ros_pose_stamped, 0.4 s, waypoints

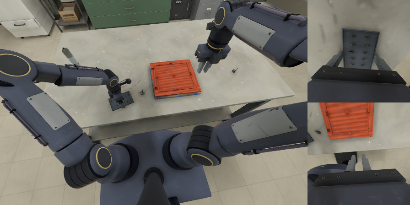R 372 -291 282, 0 0 -100, 1 -100 0, 19. L 429 146 12, 0 0 -100, -96 -29 0, 96. Base. Camera 34 -11 690, 45 -7 -89, -16 -99 0
right_pose: {position: {x: 0.3718, y: -0.2912, z: 0.2816}, orientation: {x: -1.000, y: -0.003, z: 0.002, w: 0.002}}
right_gripper: {position: 0.0193}
left_pose: {position: {x: 0.4289, y: 0.1462, z: 0.0120}, orientation: {x: 0.802, y: -0.598, z: 0.000, w: 0.000}}
left_gripper: {position: 0.0958}
base: {forward: 0.0000, left: 0.0000, turn_left: 0.000}

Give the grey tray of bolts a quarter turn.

right_pose: {position: {x: 0.3723, y: -0.2909, z: 0.2816}, orientation: {x: -1.000, y: -0.002, z: 0.002, w: 0.002}}
left_pose: {position: {x: 0.4313, y: 0.1474, z: 0.0563}, orientation: {x: 0.807, y: -0.591, z: -0.001, w: 0.003}}
left_gripper: {position: 0.0858}
